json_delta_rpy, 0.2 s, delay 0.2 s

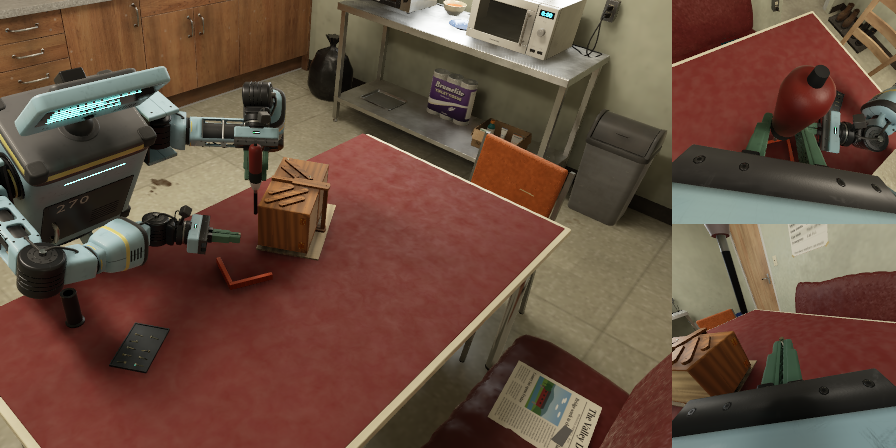R 511 193 208, 68 73 -11, 73 -68 0, 2. L 518 255 381, 46 -44 -77, -69 -72 0, 33. Base. Camera 1482 -586 1174, -51 63 -59, 73 68 8

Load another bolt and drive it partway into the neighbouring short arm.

{"right": {"grip": 0.00}, "left": {"position": {"x": 1.0, "y": -11.6, "z": -12.4}, "rotation": {"roll": -0.7, "pitch": -0.8, "yaw": 0.2}, "grip": 0.21}}
